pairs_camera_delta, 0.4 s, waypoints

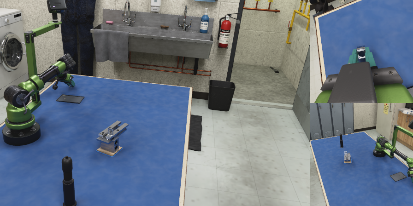R -564 -129 2083, 19 34 92, 95 19 -27, 25. Camera 832, 6 -90 -42

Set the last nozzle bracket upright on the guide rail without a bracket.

position x=+33 y=-1 z=-65 rotation rx=-6.9 ry=+3.1 rz=-4.8 grip=-25
